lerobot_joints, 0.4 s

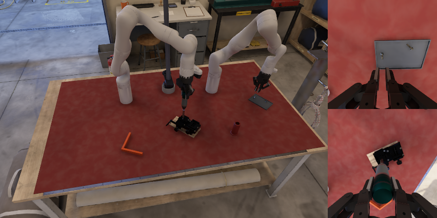R joints 30 26 -28 82 12 74 52, 376 21 279, 1 2 -100, 94 34 2, 33. L joints -26 37 61 125 -46 53 -4, 210 614 92, 6 -12 -99, 86 51 -1, 12. Camera 1264 -256 1093, -69 12 -71, 17 98 0
{"right_j1.pos": 30.0, "right_j2.pos": 25.8, "right_j3.pos": -27.7, "right_j4.pos": 82.0, "right_j5.pos": 12.1, "right_j6.pos": 74.2, "right_j7.pos": 51.5, "right_grip.pos": 39, "left_j1.pos": -25.7, "left_j2.pos": 36.5, "left_j3.pos": 60.5, "left_j4.pos": 124.5, "left_j5.pos": -46.4, "left_j6.pos": 53.3, "left_j7.pos": -3.8, "left_grip.pos": 14}

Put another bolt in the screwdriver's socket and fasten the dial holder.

{"right_j1.pos": 30.0, "right_j2.pos": 25.7, "right_j3.pos": -27.7, "right_j4.pos": 81.8, "right_j5.pos": 12.1, "right_j6.pos": 74.4, "right_j7.pos": 51.5, "right_grip.pos": 0, "left_j1.pos": -25.9, "left_j2.pos": 36.3, "left_j3.pos": 60.8, "left_j4.pos": 125.0, "left_j5.pos": -47.2, "left_j6.pos": 52.6, "left_j7.pos": -4.1, "left_grip.pos": 14}
